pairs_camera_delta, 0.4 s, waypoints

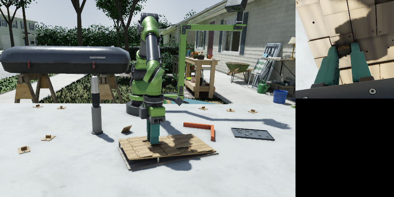R 17 137 753, -1 97 23, 32 23 -92, 23. Camera 359, 1 -97 -24

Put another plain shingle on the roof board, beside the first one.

position x=-1 y=-9 z=-1 rotation rx=+0.1 ry=-0.4 rz=+0.0 grip=+9
